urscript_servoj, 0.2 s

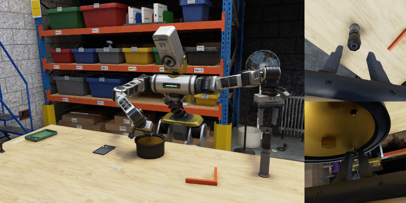R joints 86 6 -99 56 -53 108 56, 397 -27 95, -71 1 -71, -4 -100 3, 13. L joints 118 60 -111 45 -83 103 13, 460 573 250, 0 0 -100, 50 -86 0, 50. Torso joints 327. Base. Camera 1634 596 602, -88 -42 -23, -43 90 -3
servoj([1.4923, 0.1045, -1.7285, 0.9790, -0.9307, 1.8863, 0.9734]) # right
rq_move(224) # right
servoj([2.0640, 1.0487, -1.9309, 0.7777, -1.4544, 1.7944, 0.2279]) # left
rq_move(140) # left
set_torso([0.327])
set_base([0.000, 0.000, 0.0000])

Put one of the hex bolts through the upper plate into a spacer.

servoj([1.4885, 0.1008, -1.7303, 0.9765, -0.9340, 1.8823, 0.9719]) # right
rq_move(254) # right
